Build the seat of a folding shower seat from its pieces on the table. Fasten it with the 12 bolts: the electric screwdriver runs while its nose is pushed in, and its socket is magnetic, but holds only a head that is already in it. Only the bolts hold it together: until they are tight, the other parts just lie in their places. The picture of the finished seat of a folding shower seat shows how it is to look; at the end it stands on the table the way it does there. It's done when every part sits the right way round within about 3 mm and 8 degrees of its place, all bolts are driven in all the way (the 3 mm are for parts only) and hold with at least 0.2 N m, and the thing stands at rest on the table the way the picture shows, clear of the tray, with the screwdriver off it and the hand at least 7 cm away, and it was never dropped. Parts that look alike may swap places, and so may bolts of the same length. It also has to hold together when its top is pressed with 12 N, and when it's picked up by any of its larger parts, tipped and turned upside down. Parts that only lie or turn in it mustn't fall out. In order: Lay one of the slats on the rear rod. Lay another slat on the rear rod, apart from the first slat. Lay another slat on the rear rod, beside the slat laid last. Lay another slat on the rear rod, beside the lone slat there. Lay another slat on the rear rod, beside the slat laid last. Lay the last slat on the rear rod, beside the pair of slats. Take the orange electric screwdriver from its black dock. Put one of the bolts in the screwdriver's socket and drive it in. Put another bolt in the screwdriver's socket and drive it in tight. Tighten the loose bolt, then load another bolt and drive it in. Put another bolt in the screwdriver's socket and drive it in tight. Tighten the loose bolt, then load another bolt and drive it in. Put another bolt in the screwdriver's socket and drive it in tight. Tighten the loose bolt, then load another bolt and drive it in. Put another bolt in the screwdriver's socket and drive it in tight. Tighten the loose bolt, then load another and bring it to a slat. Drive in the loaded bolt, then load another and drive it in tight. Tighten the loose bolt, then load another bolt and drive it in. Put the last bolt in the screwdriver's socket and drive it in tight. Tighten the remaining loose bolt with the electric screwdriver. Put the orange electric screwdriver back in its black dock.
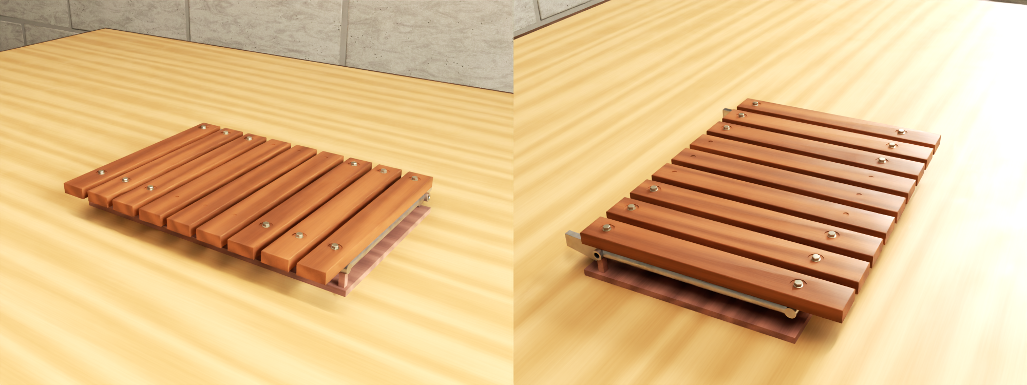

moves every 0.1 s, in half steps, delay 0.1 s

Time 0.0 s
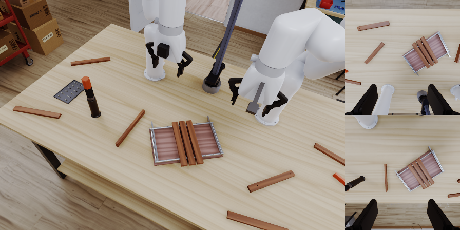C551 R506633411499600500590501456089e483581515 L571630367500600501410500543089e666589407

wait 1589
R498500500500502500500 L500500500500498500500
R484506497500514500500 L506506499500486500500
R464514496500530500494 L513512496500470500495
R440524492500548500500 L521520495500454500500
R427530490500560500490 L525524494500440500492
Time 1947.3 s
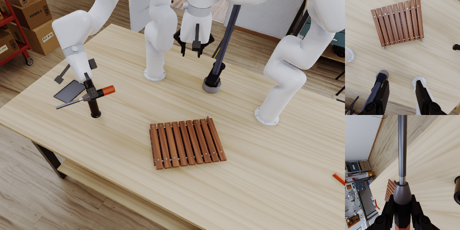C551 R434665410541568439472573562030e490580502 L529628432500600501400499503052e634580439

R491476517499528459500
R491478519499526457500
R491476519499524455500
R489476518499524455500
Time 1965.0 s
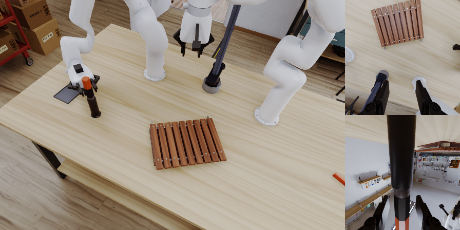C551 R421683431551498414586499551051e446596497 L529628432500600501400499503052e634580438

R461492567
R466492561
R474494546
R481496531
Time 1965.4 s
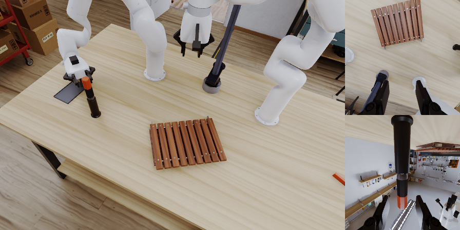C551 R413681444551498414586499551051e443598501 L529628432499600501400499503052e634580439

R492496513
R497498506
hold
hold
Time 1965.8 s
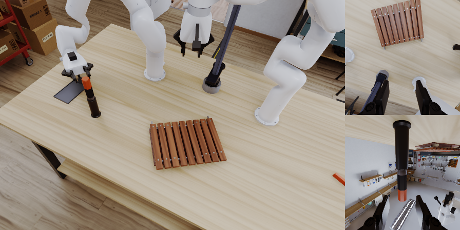C551 R411680448551498414586499551051e442599502 L529628432499600501400499503052e634580439

hold
hold
hold
hold
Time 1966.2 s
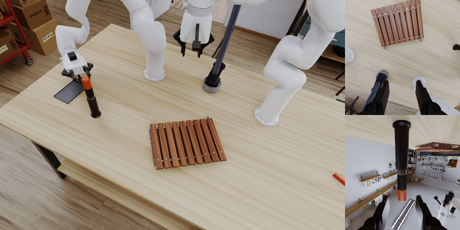C551 R411680448551498414586499551051e442599502 L529628432500600501400499503052e634580438

hold
hold
hold
hold
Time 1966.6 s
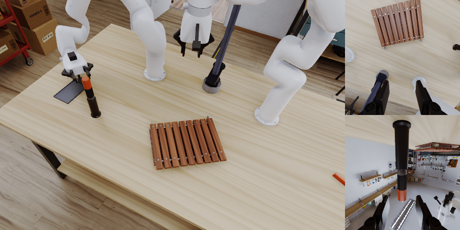C551 R411680448551498414586499551051e442599502 L529628432500600501400499503052e634580438

done
